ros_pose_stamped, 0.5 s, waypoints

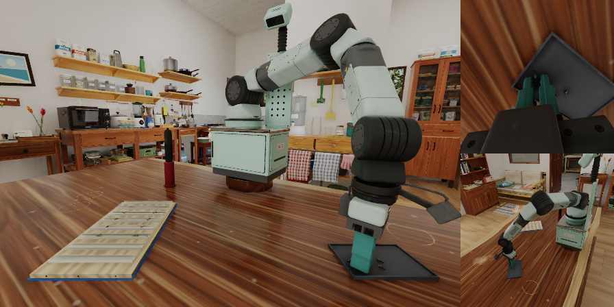R 319 413 18, -1 -4 -100, -99 16 0, 11. Camera 739 405 270, -82 -55 -16, -56 83 1
pose: {position: {x: 0.3194, y: 0.4131, z: 0.0180}, orientation: {x: 0.650, y: -0.760, z: 0.012, w: 0.016}}
gripper: {position: 0.0114}

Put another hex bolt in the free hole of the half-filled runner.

pose: {position: {x: 0.3195, y: 0.4120, z: 0.0171}, orientation: {x: 0.650, y: -0.760, z: 0.009, w: 0.013}}
gripper: {position: 0.0064}
